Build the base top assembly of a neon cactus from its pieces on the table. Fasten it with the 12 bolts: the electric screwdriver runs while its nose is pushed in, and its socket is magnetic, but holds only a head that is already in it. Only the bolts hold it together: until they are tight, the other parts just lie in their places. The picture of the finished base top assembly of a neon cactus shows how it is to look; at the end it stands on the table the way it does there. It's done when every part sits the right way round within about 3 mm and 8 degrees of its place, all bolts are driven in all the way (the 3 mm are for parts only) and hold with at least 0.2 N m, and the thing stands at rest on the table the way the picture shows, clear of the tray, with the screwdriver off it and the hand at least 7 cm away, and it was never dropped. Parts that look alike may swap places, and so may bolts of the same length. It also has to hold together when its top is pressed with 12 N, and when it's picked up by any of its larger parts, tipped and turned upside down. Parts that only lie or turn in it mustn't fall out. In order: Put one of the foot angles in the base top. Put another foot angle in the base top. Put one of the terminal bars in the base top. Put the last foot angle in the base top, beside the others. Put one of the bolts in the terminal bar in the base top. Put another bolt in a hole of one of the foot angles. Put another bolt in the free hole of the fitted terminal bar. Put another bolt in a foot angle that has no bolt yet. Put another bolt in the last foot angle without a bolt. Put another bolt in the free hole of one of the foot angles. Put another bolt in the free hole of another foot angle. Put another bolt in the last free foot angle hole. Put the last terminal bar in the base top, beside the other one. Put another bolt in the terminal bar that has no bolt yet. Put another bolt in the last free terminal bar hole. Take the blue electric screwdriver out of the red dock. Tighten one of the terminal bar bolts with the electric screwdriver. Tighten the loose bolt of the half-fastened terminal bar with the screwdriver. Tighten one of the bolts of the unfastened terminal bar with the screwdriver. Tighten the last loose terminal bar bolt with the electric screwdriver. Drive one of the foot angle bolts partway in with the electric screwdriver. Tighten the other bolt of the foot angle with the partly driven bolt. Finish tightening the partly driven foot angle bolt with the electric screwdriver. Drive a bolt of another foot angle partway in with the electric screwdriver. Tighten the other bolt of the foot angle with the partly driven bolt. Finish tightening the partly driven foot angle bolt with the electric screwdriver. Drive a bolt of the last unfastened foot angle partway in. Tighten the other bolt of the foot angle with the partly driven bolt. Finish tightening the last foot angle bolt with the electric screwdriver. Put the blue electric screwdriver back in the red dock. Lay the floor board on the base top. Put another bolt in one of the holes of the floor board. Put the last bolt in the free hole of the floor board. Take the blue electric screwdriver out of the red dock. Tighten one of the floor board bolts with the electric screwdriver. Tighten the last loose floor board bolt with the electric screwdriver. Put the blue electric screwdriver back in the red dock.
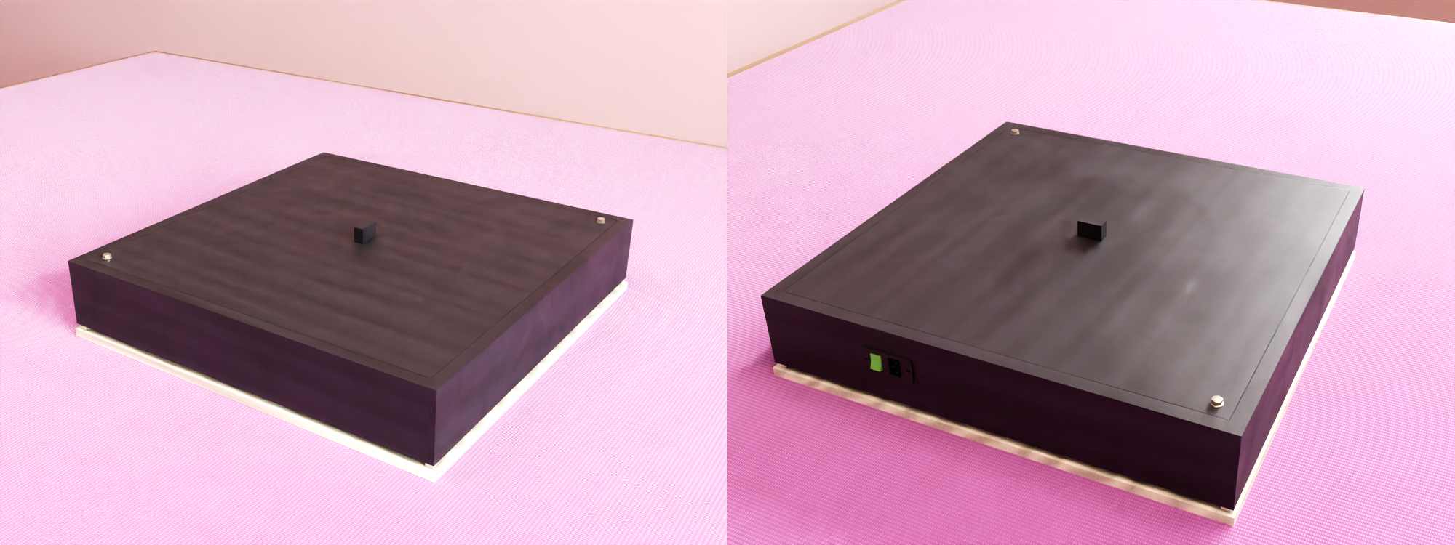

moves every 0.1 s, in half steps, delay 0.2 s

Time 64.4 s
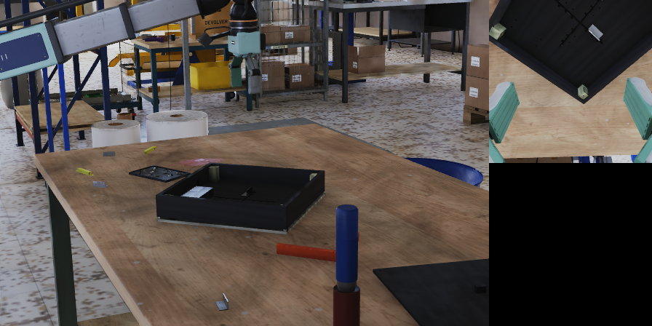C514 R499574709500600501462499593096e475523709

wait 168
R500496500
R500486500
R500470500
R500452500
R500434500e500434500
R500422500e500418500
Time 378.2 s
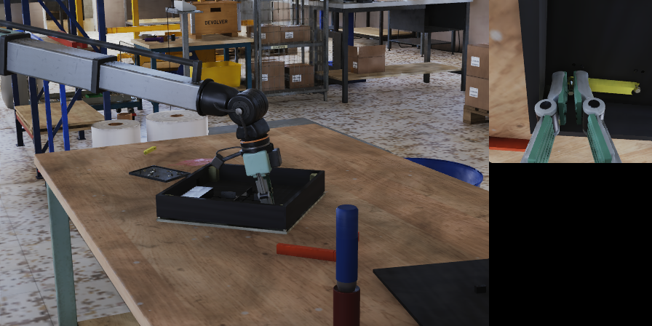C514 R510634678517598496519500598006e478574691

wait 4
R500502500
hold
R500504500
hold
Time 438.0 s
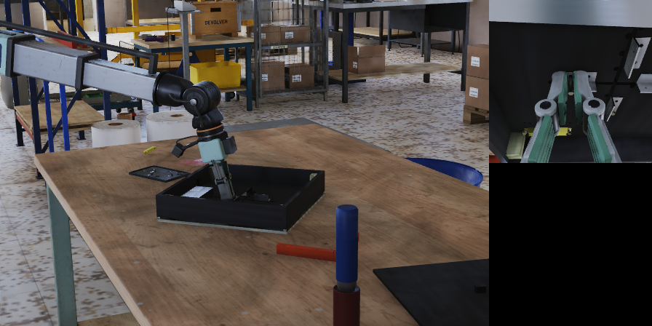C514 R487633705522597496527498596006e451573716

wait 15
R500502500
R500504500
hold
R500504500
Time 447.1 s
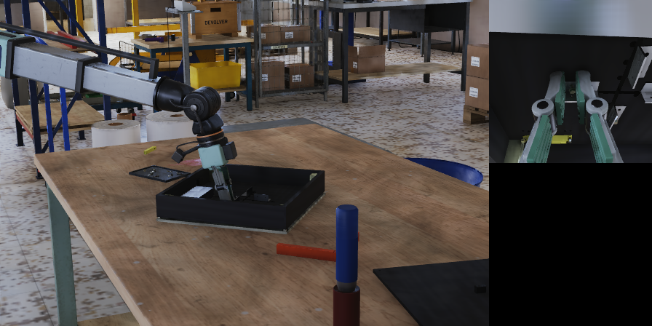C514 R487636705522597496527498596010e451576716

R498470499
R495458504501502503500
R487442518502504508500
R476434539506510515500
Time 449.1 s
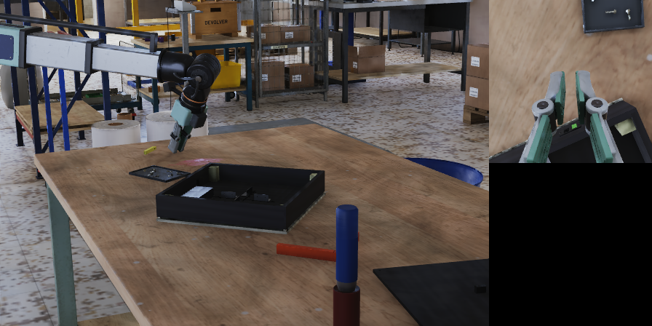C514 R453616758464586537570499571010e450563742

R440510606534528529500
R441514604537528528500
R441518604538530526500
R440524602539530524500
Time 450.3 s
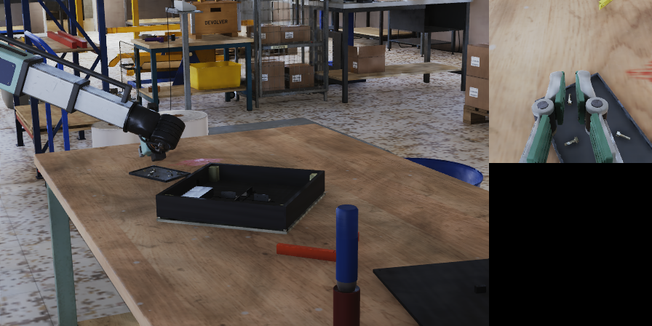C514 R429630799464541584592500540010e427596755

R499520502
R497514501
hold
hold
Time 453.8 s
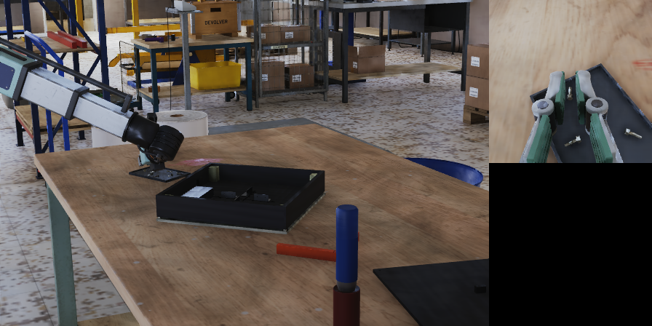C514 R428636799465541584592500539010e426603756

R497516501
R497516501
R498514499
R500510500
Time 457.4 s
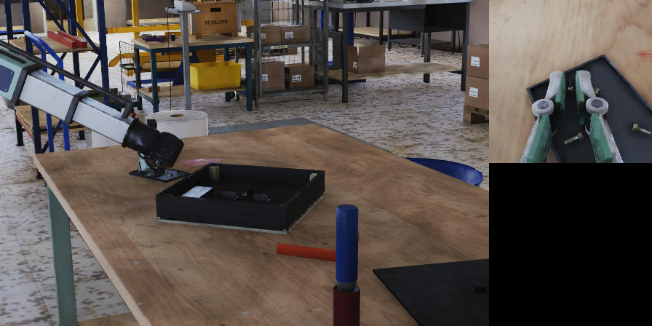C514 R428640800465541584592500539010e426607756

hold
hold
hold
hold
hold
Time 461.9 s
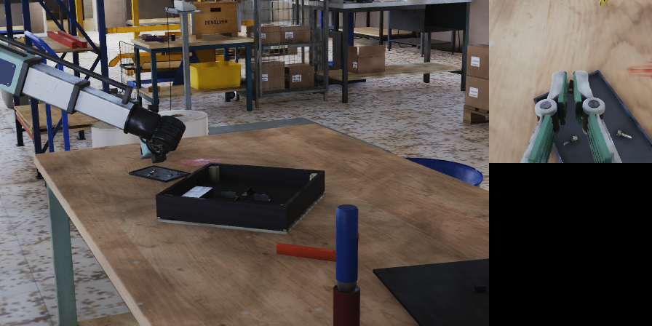C514 R430629798464544583592500540006e427597756

R567436423463524488500
R570448420460524489500
R571458419460524489500
R571466419458524490500
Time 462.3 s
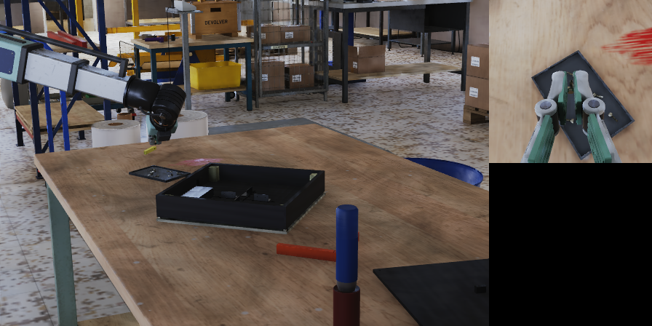C514 R439617787476560577596501529006e428579750

R568474421458522492500
R564480424462522494500
R554484434468518496500
R543488448474514497500
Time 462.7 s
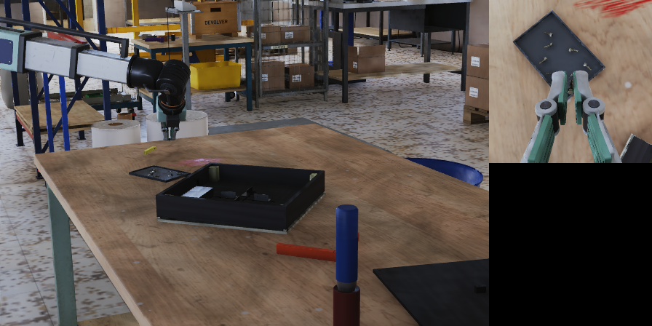C514 R449612775488576564598501517006e432566745

R529492466483510497500
R517496482489506499500
hold
hold
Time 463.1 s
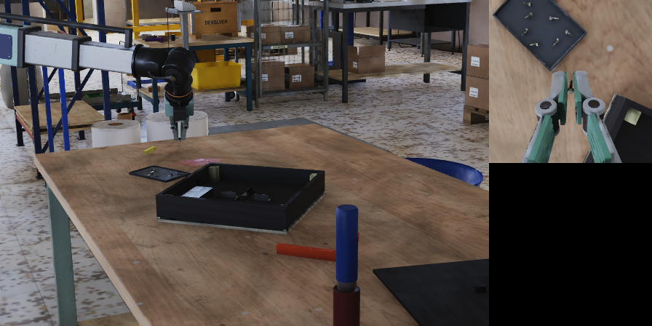C514 R456610767494584554600502509006e435560743

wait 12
R501500498498500499500
R508500491494504499500
R516500479489506499500
R528498463482512499500
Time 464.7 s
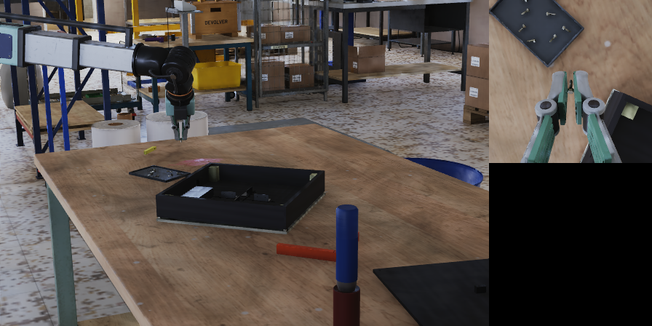C514 R456610767494585553600501509006e436559743

R539496448475514500500
R552494433466518499500
R559494423461522501500
R565496417458524501500
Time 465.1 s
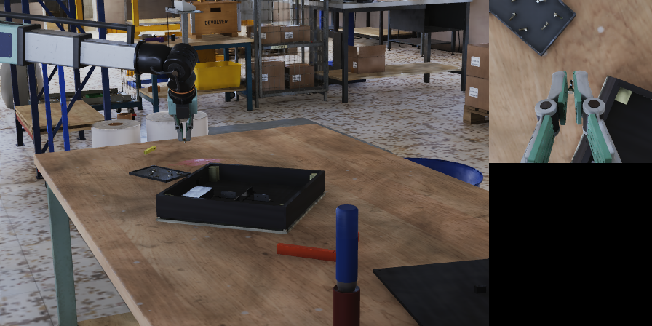C514 R460610762497588547600501504006e437557742

R568500417457524503500
R571502416457524503500
R571508416458524506500
R572514414457524508500
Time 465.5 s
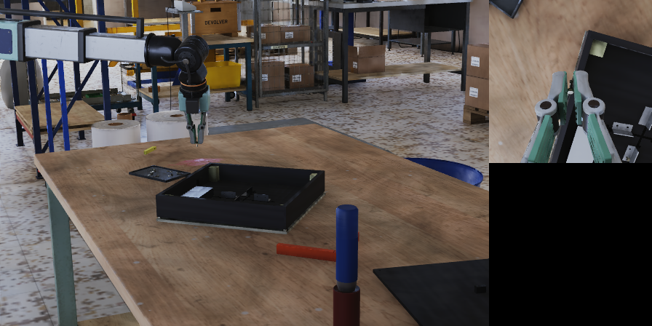C514 R469609751500596527600502492006e445553741

R570522413457524508500
R569530415457524510500
R564540419459524511500
R558554430465520510500
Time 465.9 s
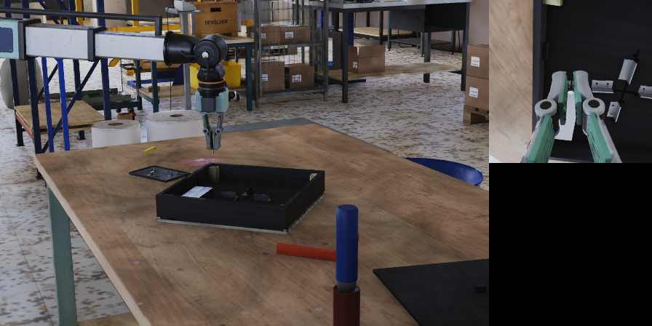C514 R478611739499600508598502480006e456553740

R546562443472516509500
R530560464481510505500
R514552480
R505540491
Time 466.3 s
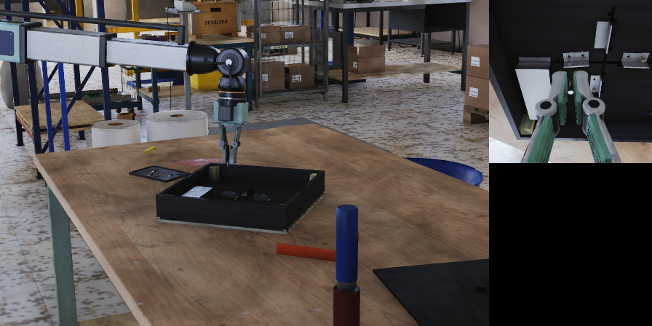C514 R488617727493599488595503468006e469560739

R501530498
R500520500
R500512500
R500506500
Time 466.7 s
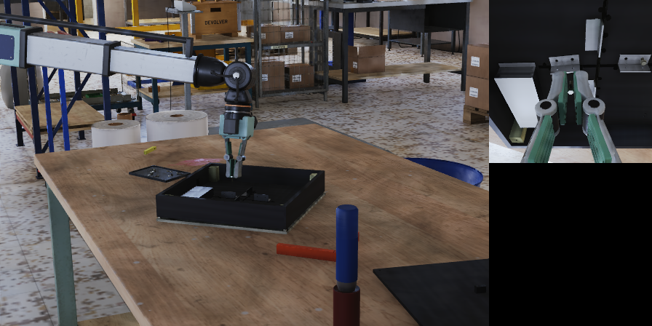C514 R491626724491598482594502465006e472566739

hold
hold
hold
hold
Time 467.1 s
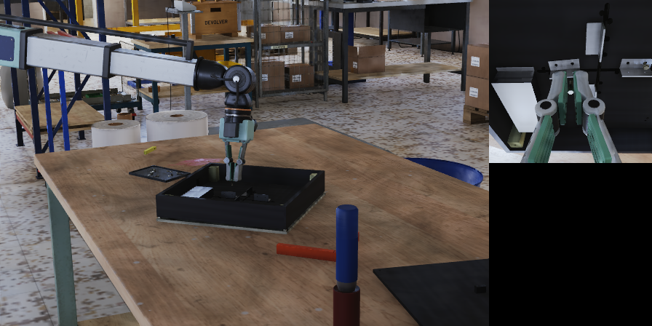C514 R491627724491598482594502465006e472568739

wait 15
R500506500
R502516501
R502526501
R502530501
R502528501
R500524500
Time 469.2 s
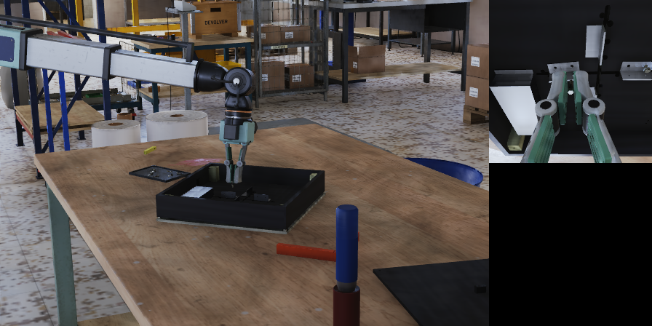C514 R491629724491598482594502465006e472569739

R500518500
hold
hold
R500502500
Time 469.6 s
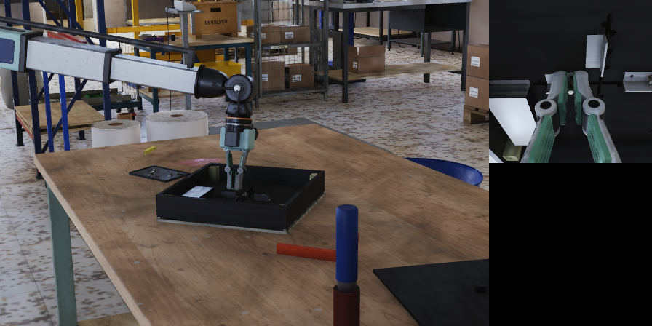C514 R491633724491598482594502465006e472573739

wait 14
R500502500
hold
R500504500
R500504500
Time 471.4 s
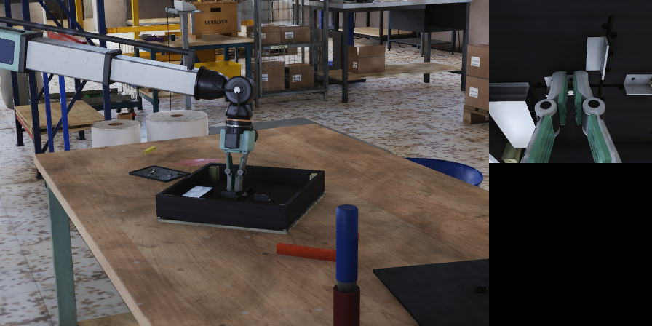C514 R491634724491598482594502465006e472574739

R500504500
R500504500
R500504500498500499500
R500504500
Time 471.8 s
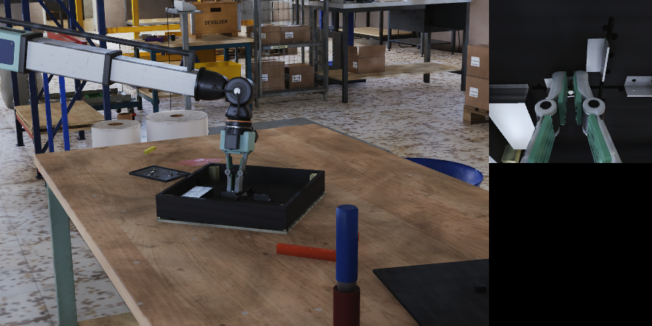C514 R491634724491598482594502465006e472574739

R500504500
R500504500498500499500
R500504500
R500504500
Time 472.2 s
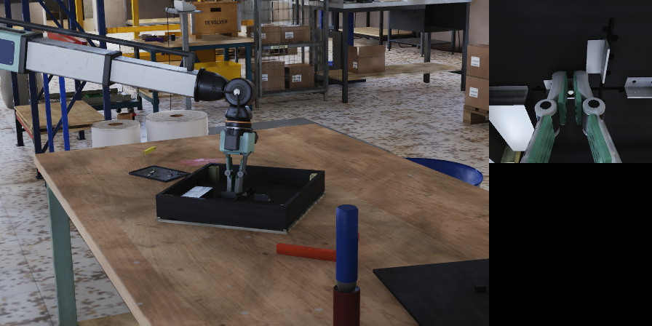C514 R491635724491598482594502465006e472575739

R500504500
R500504500
R500504500
R500504500
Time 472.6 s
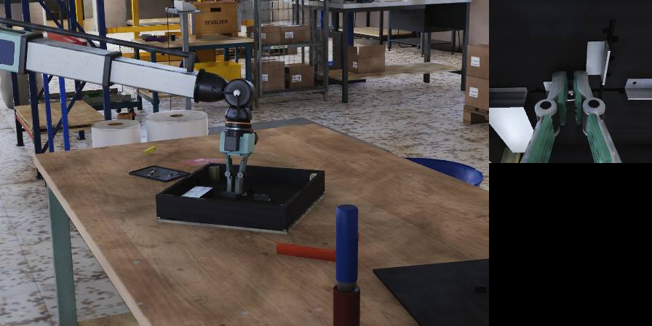C514 R491635724492598481594501465006e472575740

R500504500
R500504500
hold
hold
R500500500
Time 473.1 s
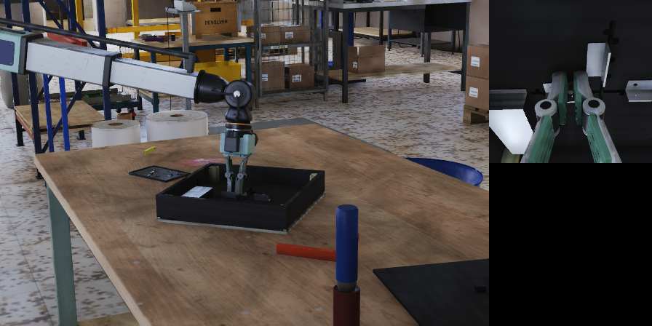C514 R491636724491598481594501465006e472576740

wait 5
R500500500500500500515
R500500500500500500504
hold
hold
hold
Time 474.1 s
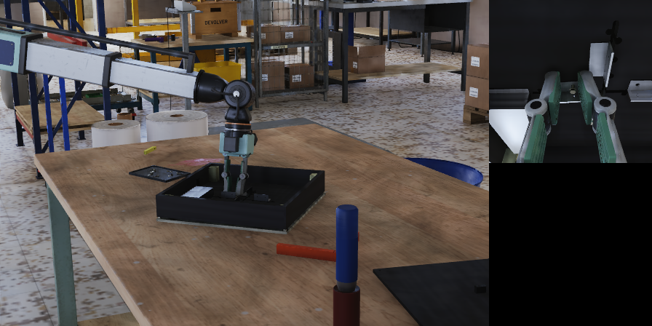C514 R491636724491598481594501465021e472576740

hold
hold
hold
hold
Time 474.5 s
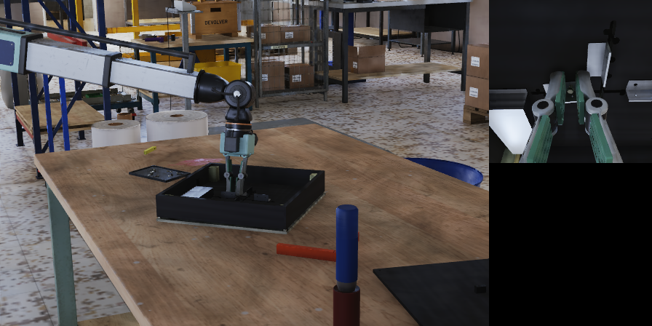C514 R491636724491598481594501465010e472576740

hold
hold
hold
hold
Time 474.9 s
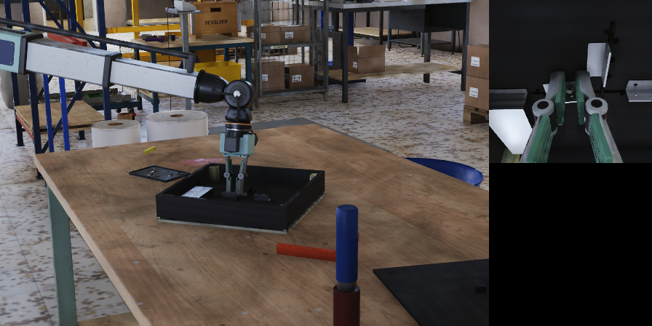C514 R491636724491598481594501465010e472576740

hold
hold
hold
hold
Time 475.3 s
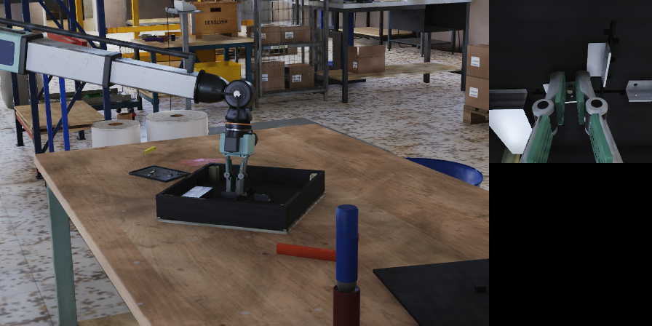C514 R491636724491598481594501465010e472576740

hold
hold
hold
hold
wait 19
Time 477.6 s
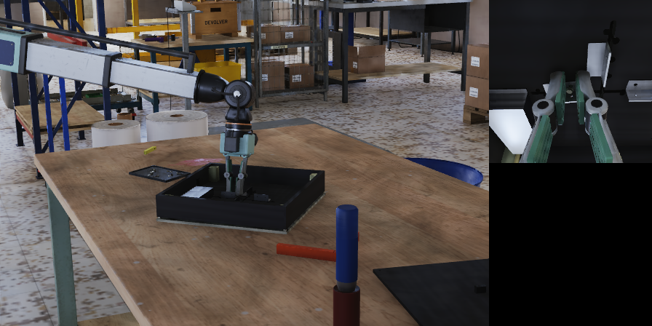C514 R491636724491598481594501465010e472576740

hold
hold
hold
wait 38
R500498500
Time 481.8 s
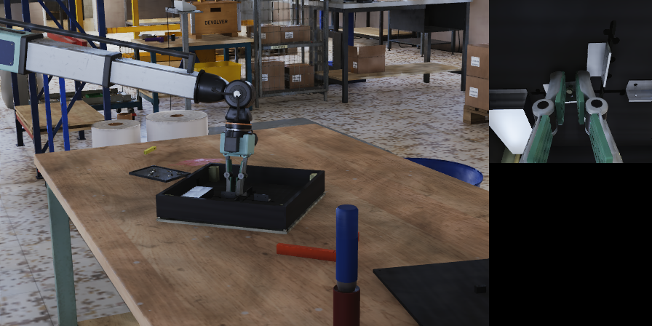C514 R491636724491598481594501465010e472576740

R501492498
R501480498
R500468500
R498458503501496498500
R496452507503488499500
R490450513506476497500
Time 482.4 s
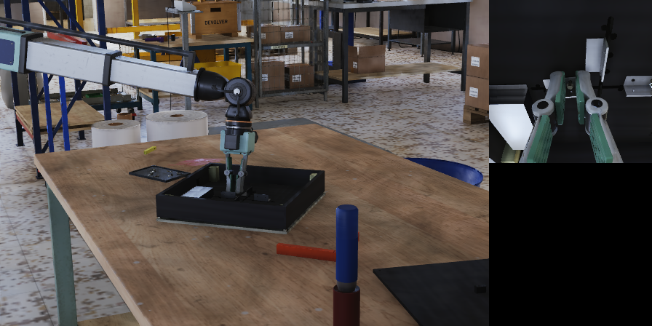C514 R491634724491598481594501465010e472574739

R487456518510464499500
R486462524513456498500
R487470527515452497500
R487476527515450497500
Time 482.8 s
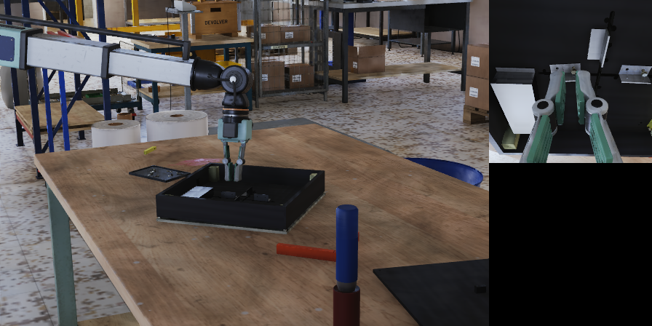C514 R490627725494598483597501474010e469567740

R484480528514450499500
R484482528515450502500
R483484530515450502500
R483486530515450502500
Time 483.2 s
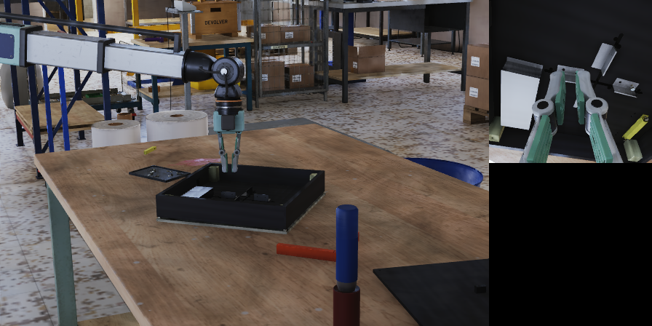C514 R488622729499599490600501500010e464563740

R482488529514450503500
R482488529514450503500
R482490527515450506500
R482490527515452506500
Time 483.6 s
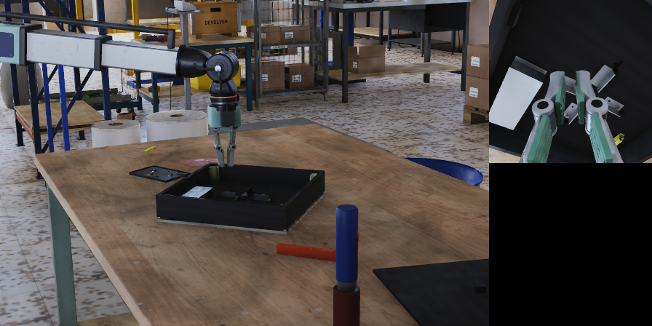C514 R486620733500600496597501523010e461560741

R482492527514452508500
R482494527514450508500
R482494529513450510500
R482494527513450510500
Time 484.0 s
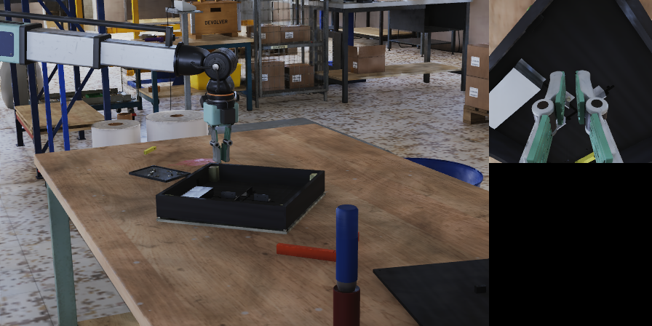C514 R483618737498600504588500548010e460559741

R482494527510450510500
R482494527510450510500
R482496527509450512500
R482496527509450512500
